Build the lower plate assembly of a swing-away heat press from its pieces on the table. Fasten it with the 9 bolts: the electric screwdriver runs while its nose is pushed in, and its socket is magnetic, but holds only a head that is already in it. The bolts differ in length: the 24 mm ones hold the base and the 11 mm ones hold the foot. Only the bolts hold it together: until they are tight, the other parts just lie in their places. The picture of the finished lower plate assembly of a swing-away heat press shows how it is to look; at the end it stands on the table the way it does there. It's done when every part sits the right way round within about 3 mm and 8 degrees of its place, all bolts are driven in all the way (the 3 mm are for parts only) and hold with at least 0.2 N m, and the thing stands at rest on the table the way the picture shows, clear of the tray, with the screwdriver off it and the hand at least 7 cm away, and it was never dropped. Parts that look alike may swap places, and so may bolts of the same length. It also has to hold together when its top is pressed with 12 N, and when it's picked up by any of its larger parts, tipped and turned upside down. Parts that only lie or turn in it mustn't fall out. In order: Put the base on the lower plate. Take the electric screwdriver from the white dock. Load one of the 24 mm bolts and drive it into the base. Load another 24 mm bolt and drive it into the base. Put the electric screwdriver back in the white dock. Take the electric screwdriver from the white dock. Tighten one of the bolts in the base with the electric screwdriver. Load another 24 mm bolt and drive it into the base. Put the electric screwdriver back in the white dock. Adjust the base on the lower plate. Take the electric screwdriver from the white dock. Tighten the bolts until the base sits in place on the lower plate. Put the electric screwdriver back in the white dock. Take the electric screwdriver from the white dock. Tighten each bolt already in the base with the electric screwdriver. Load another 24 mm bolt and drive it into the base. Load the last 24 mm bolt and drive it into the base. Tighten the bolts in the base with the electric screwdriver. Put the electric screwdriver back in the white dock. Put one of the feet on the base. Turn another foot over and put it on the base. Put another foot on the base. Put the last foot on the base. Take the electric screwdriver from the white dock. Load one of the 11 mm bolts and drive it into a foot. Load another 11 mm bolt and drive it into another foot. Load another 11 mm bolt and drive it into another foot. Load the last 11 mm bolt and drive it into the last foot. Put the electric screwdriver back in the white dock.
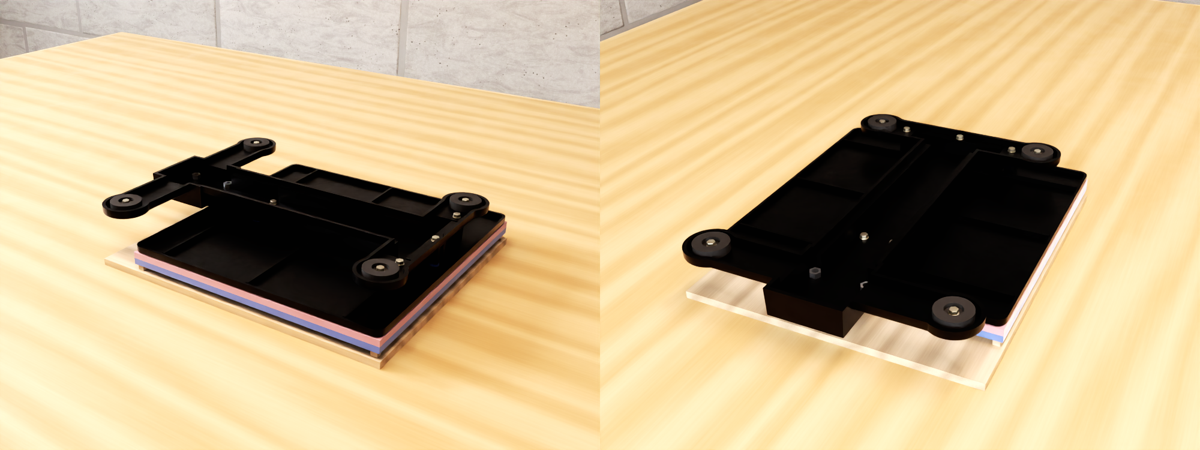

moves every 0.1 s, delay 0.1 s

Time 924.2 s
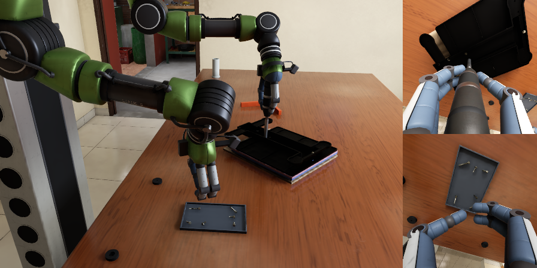C525 R496607405500600500533500406010t500486629i512513631m488513631e420526401 L548591493500600500516500401020t500519645i512483646m488481646e459524510

L498504500
hold
hold
Li500520492
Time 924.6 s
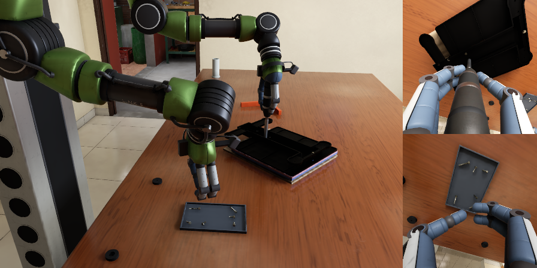C525 R496607405500600500533500406010t500486629i512513631m488513631e420526401 L548591493500600500516500401020t500519645i512483646m488481646e460524510

hold
hold
hold
L498503501500501500500
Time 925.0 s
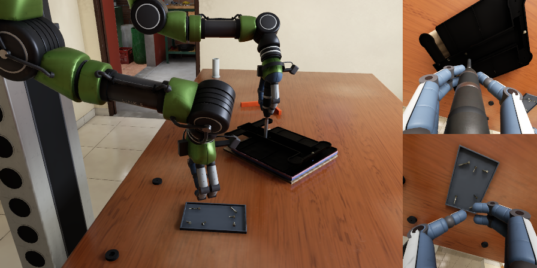C525 R496607405500600500533500406010t500486629i512513631m488513631e420526401 L548591493500600500517500401020t500519645i512483646m488481646e459524510

hold
hold
hold
hold
